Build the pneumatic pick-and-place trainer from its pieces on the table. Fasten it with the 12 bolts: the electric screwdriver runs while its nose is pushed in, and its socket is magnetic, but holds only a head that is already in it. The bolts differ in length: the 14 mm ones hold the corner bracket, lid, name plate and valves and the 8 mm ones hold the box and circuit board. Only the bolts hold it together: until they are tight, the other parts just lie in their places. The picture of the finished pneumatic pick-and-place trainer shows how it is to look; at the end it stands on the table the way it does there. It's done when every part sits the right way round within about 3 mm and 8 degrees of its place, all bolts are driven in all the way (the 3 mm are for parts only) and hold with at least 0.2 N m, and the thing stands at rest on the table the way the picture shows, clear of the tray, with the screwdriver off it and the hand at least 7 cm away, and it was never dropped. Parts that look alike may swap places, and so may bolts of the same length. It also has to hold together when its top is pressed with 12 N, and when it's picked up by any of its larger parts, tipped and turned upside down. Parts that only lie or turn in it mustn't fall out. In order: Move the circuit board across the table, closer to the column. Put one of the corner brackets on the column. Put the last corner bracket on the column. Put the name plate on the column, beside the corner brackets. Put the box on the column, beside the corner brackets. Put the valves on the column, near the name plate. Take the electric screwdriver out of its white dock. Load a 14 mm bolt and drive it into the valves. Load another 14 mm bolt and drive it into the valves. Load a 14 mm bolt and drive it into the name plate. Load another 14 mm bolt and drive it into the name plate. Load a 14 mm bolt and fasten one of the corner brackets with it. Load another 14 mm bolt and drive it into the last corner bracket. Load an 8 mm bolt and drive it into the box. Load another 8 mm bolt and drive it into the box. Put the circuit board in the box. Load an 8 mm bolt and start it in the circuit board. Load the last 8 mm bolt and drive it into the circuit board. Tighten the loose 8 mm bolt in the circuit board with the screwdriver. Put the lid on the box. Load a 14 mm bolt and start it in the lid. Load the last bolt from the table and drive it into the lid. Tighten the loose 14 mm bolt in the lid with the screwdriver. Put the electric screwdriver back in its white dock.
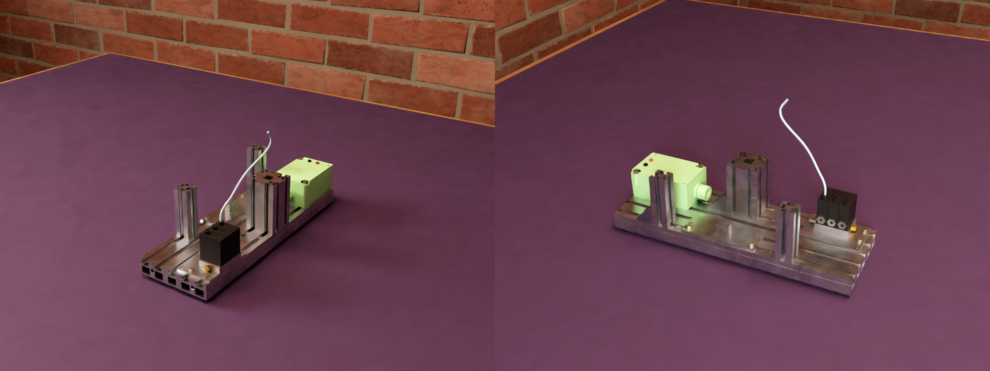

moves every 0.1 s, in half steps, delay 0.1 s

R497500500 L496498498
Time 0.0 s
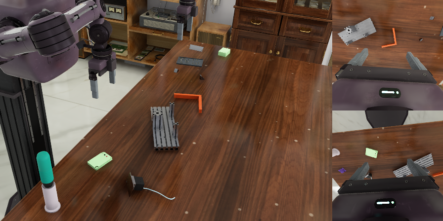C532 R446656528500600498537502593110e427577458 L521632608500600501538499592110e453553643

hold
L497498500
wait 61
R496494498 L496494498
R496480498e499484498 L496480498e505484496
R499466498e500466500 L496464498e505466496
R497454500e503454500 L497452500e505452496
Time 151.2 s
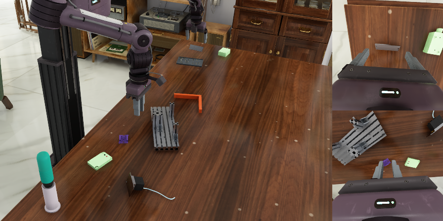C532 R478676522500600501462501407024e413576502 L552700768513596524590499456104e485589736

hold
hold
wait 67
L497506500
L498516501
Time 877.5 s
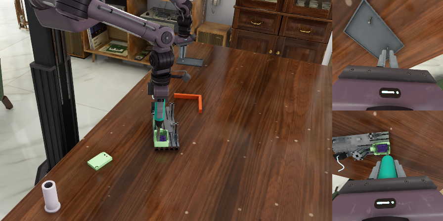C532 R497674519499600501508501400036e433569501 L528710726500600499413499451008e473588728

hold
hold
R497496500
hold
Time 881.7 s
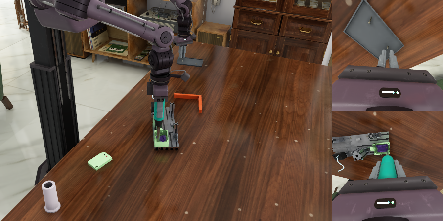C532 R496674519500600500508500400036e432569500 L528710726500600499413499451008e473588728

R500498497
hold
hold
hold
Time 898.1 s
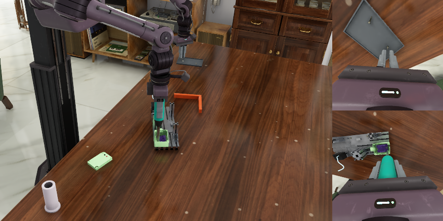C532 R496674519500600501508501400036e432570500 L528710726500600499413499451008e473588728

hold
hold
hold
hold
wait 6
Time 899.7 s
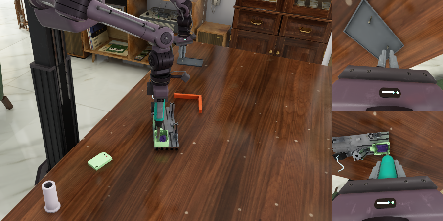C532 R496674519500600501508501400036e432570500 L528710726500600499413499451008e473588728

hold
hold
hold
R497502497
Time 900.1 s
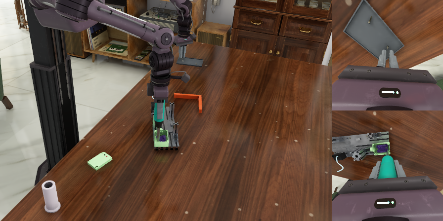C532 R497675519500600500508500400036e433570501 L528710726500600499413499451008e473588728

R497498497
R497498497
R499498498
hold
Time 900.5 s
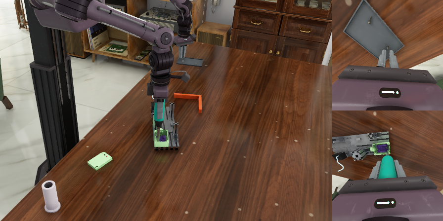C532 R496675519500600501508501400036e432570500 L528710726500600499413499451008e473588728

hold
hold
hold
hold
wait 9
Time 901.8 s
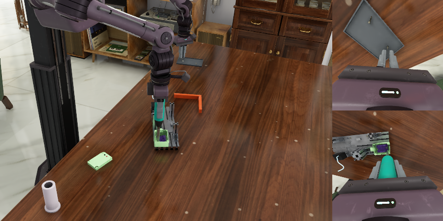C532 R497674519500600501508501400036e432570500 L528710726500600499413499451008e473588728

hold
hold
hold
hold
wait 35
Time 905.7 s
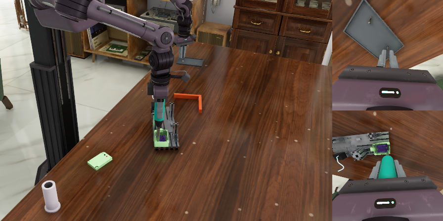C532 R497674519500600501508501400036e432570500 L528710726500600499413499451008e473588728

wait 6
L499498498
R499492498 L499506498
R499484498 L497514500
R499472498 L496518501
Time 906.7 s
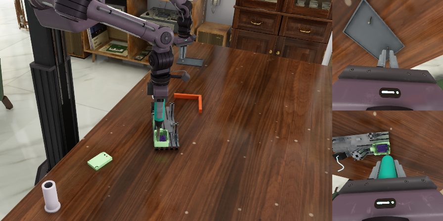C532 R497674519500600501508501400036e432570500 L528711726500600499413499451008e474588727

R497462500 L498516501
R496454501e500476506 L496512501
R497448500 L497506500501500502503
R496456498 L499502498501500502503
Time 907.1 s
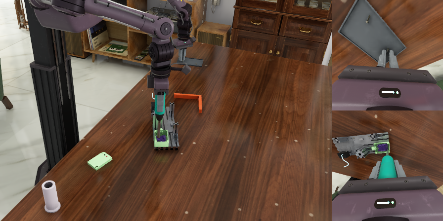C532 R497666519501600500508500400036e430566500 L528715726500600499413499450008e475590726

R496472498 L497498497502500499503
R496486498 L496498498502500499503
L499498498499500498496
hold
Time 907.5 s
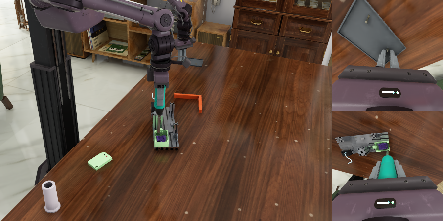C532 R496661519501600501508501400036e429563500 L528715726500600500413499450011e476590726

hold
L497496497
L499496496
L500498494
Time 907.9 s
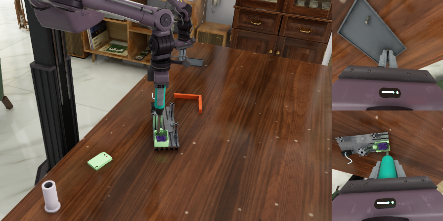C532 R497661519501600501508501400036e429563500 L528715726500600499413499450005e476590726

hold
hold
L497502500
hold
hold
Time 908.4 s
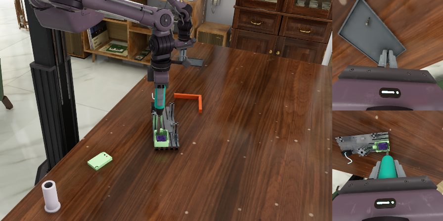C532 R497661519501600501508501400036e429563500 L529715725500600499413499450005e476590725

hold
L497502500500500500495
hold
hold
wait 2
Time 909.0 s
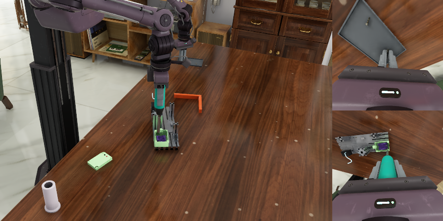C532 R496661519501600501508501400036e429563500 L529715725500600499413499450005e476591725

L497502500
hold
hold
hold
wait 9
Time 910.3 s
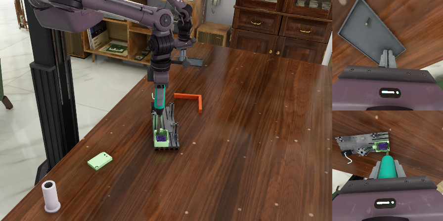C532 R496661519501600501508501400036e429563500 L529715725500600499413499450002e476591725

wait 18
R499494508500502500500 L497494500
R498492520500504500500 L496482501
R498488544500508500500 L494472490497502500500
R499482567500514500500 L490468469490504501500
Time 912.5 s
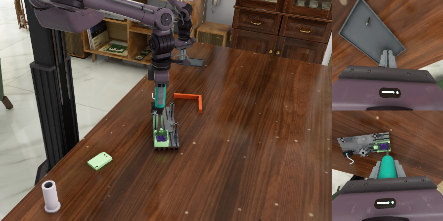C532 R497660521500600501506501400036e430563500 L529714725500600499413499450002e475590726

R501478584500516500500 L483470443482508500500
R500478595500518500500 L478474419474510501500
R501478602500520500500e545492538 L476478402470512499500
R501478602501520502500e548486546 L477480396466512497500
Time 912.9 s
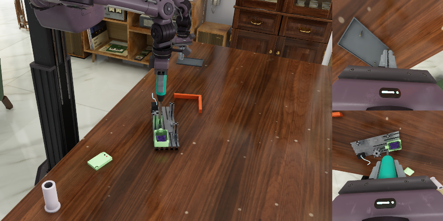C532 R498656539501600500494500400036e436562505 L526708713499599486411493456002e471587730

R501478602503518500500e547476555 L475480395466512497500
R502478601502520499500 L471482396468512496500
R501476599500520500500e542476564 L471480396466512495500
R499476601500520500500e540474571 L471480396466512495500
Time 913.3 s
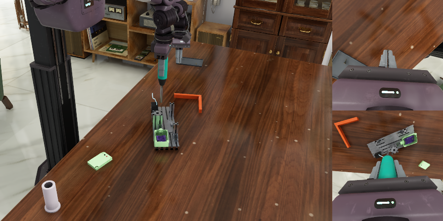C532 R499652562501600501479501402036e445558515 L521704690499593463407486467002e468585731

R501474602500520500500 L474480399466512495500
R502476601500520500500e534484576 L475478400465510493500
R500480589500518500500e527478577 L475476397465510493500
R500482577502514499500 L472476397467510492500
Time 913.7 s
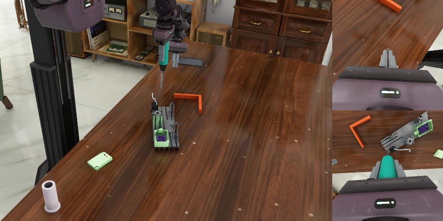C532 R499648585500600500464501407036e453554531 L515700668498580440404483480002e468587732

R500486555502510499500 L472478397468508490500
R499492533500506500500 L474480396467508489500e529518478
R500494516502504499500 L475478397465508490500
L475478400465508490500
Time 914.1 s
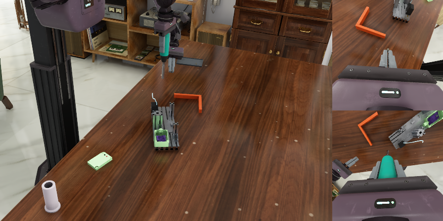C532 R500645598501600500457501410036e457552541 L510695645498563422401486491002e471590729

L472478400467506489500
L471474401467504489500
L474474402467504489500
L476476405468504488500e530550456
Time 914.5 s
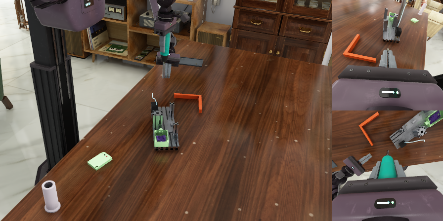C532 R500645598501600501456501410036e457552541 L505690622498541409400492499002e477597723

L481480413474502488500
L484484426481502493500
L487488445489502496500
L491492465496500498500
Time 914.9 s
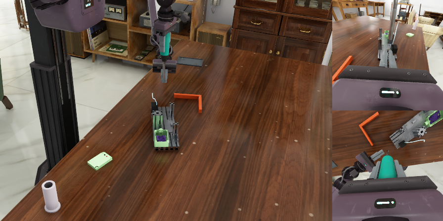C532 R500645598501600501456501410036e457553541 L501686603497522402400500503002e482607714

L496494483
hold
hold
hold
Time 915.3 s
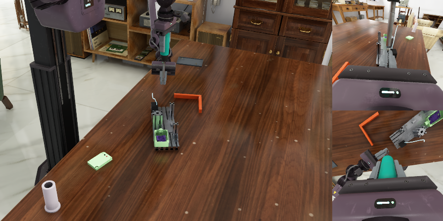C532 R500645598501600501456501410036e457553542 L500685598498520402400500502002e483609712

hold
R496496498
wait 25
L497490500
L497482500
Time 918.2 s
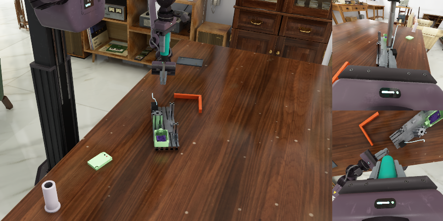C532 R500645598501600501456501410036e457553541 L500685598498520402400500503002e483609712

L497482500
L497488500
L499492498
L497494497
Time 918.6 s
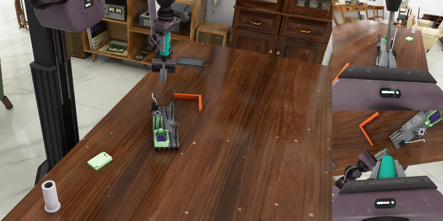C532 R500645598501600501456501410036e457553541 L500682598498520402400500502002e483607713

L497494497499500498500
hold
hold
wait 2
R497500500500500500500
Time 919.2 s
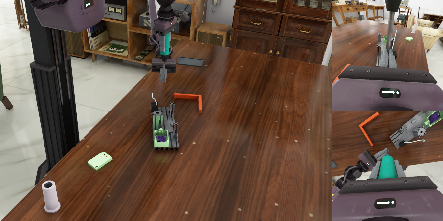C532 R500645598501600501456501410036e457552542 L500681598498520402400501502002e483607713

hold
hold
R496498498
hold
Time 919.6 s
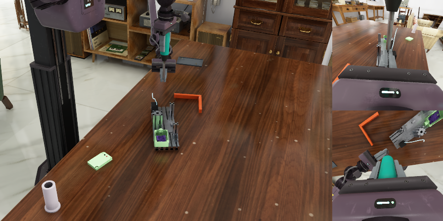C532 R500645599501600501456501410036e457552542 L500681598498520402400501502002e483607713

hold
hold
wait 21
R496502498 L499496498
hold
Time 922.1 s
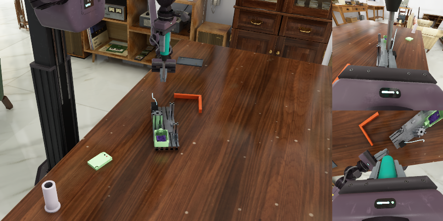C532 R500645598501600501456501410036e457552542 L500681598498520402400501503002e483607713

L499494498
L497494500
L496494501
L494494500
L495494497
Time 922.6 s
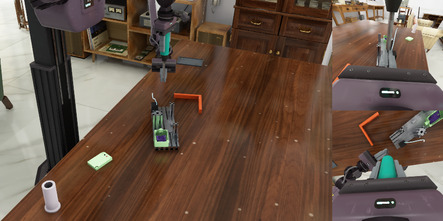C532 R500645598501600501456501410036e457552541 L500681598498520402400501503002e483607713

L496494495
L498494494
L502494496
L502496499
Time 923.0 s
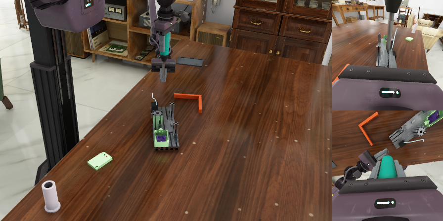C532 R500645598501600500456501410036e457552542 L500681598498520402400501502002e483607713

L500496500
L498496501
L497496503
L494494502
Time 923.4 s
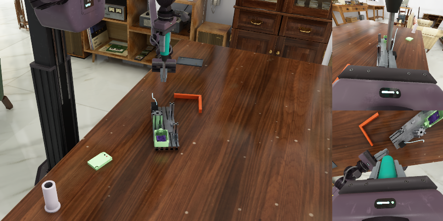C532 R500645598501600501456501410036e457552542 L500681598498520402400501503002e483607713

L492494499
L492496497
L496496495
L500494494
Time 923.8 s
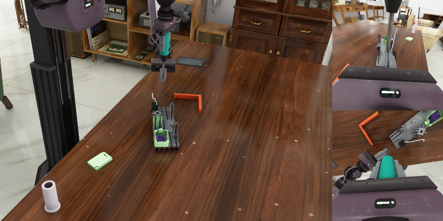C532 R500645598500600501456501410036e457552542 L500681598498520402400501502002e483607714

L502494496
L502494499
R497502500502488499500
R497502500503470500500 L496496501
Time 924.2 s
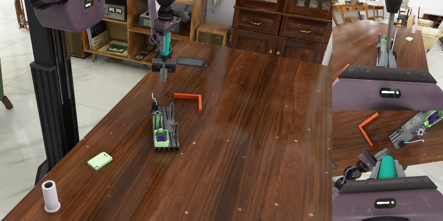C532 R500645598501600500456501410036e457552542 L500681598498520402400501503002e483607713

R497502500501460502500 L493496501
R496502501500456500500
R496502501500456497500
R497502500502458499500
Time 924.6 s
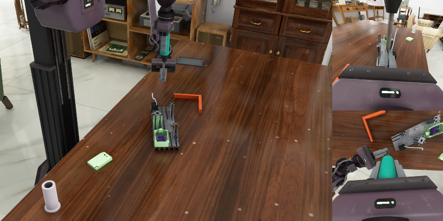C532 R500645598500600501481501402036e457551543 L500681598498520402400501502002e483607713

R499500498502458499500e498488510
R497500500502458499500
R496500501500456497500
R497500500502456499500
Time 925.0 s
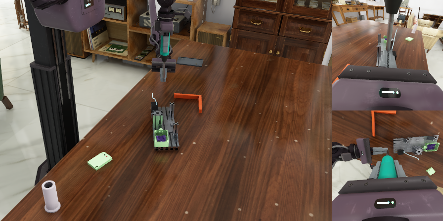C532 R500645598500600501514501401036e456548544 L500681598498520402400501502001e483607713

R498500501502458499500
R497500500502460499500
R497500500502458499500
R497500500502458499500
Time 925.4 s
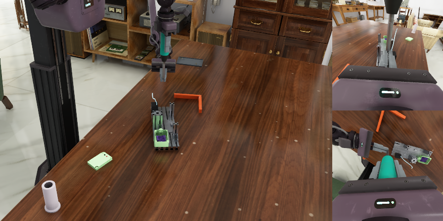C532 R500645599499600501545501411036e455545545 L500681598498520402400501502002e483607713

hold
R497500500502506499500
R499500498502516499500 L496494498
R499500498
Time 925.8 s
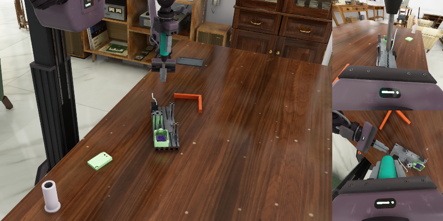C532 R500645599499600501558501419036e454544546 L500681598498520402400501502001e483607713

hold
hold
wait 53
L497494500
L497492500
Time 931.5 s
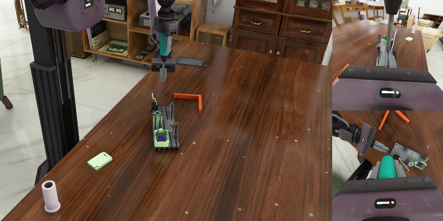C532 R500645599499600501555501417036e455545546 L500681598498520402400501502002e483607713

L496490498
hold
R497502500500502497500 L497494497499500498514
L499496498499500498510
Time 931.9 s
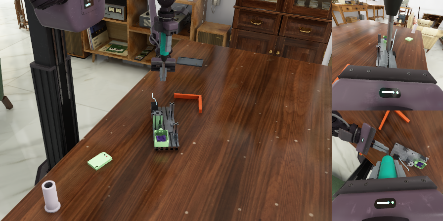C532 R500645599499600501555501417036e455545546 L500680598498520402400501502002e483606714

hold
hold
R499502498
hold
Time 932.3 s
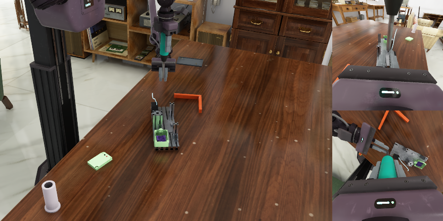C532 R500645599499600500555500417036e455545546 L500680598498520402400501503012e483606714

hold
hold
hold
hold
L495502504
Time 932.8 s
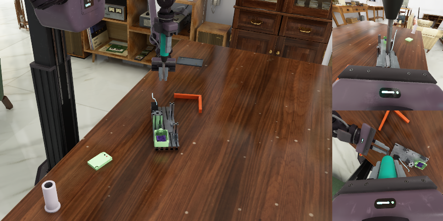C532 R500646599500600501555501416036e455545545 L500680598498520402400501502012e483606714

L498508513
R496496493 L502510524503500503500
R497500481499504498500 L508504538508498506500
R496504461500508500500 L519496544519494516500
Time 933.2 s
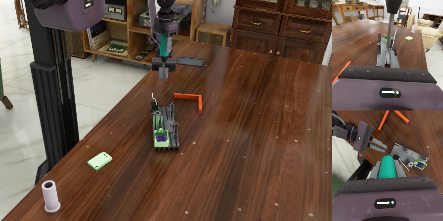C532 R501646598500600501554501416036e455545545 L501682602498521402400499502012e482606715

R498510436500514500500e489502462 L535496547533490527500
R502514414500518500500 L546496545544486533500
R505516404500520500500 L551496544550482536500
R503516400500520500500 L553494544551478538500
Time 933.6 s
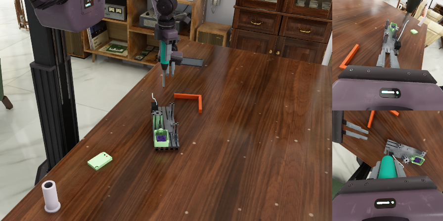C532 R501649583500600501544501410036e452546536 L509681613499546411403479490012e479596721

R502516398500520500500 L555494545551474535500
R501516399500522500500 L553494549551470532500e526470481
R501516399500522500500 L553490549552468529500
R501516399499520498500e477528451 L553488549552466524500
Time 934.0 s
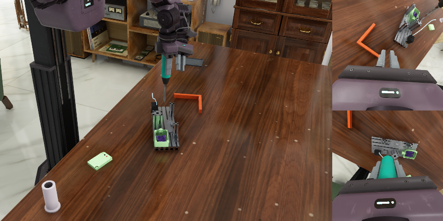C532 R502654560500600501529501404036e447548524 L522680623499576435416464459012e481588721

R502516398499520498500e475542450 L552490548552462521500e548482451
R503518402500520500500e481544456 L554488548552460518500
R504528415500520500500 L556484547551460514500
R501540436500516500500e496546477 L548486543548462509500
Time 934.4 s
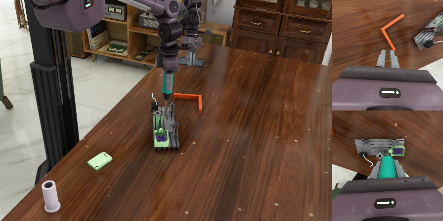C532 R503659538500600501514501401036e441555512 L534678635500595468439475425012e490584713

R497548466 L538490538541466505500
R494544487 L529492531531474502500
R496530498 L518494521521484500500
R497516503 L509496511513490500500
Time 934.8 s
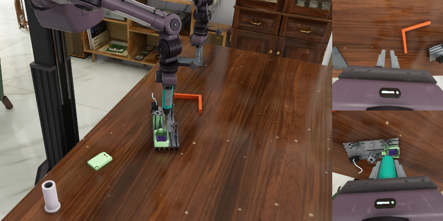C532 R503669531500600501509501400036e440564508 L542676643500600495459496409012e498581700

hold
R497496500500502500500
hold
hold
